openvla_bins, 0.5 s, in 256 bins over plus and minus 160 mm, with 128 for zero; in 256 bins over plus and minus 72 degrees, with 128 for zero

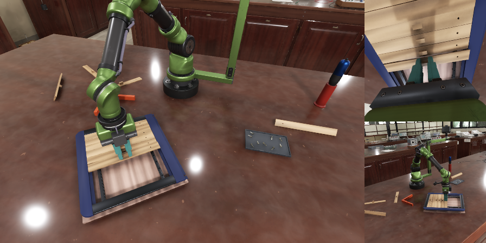R -175 93 591, 1 74 67, 91 -29 30, 17. Camera 508, 2 -75 -66

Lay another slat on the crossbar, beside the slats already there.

128 130 130 127 126 130 0
